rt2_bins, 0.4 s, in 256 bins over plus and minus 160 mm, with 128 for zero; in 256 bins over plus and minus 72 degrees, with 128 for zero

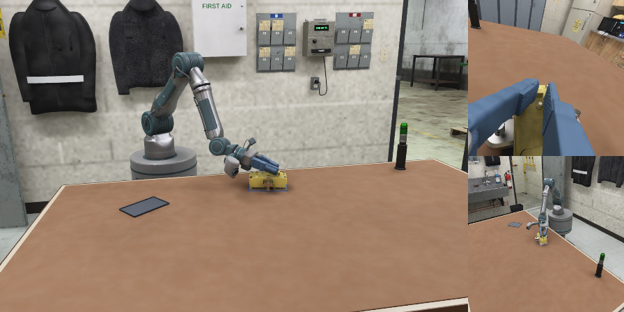R 270 673 74, 4 95 -30, 100 -5 -2, 13. Base. Camera 1638 1038 550, -89 -35 -28, -36 93 -2

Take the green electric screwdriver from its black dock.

0 129 128 132 128 128 128 218 128 128 128
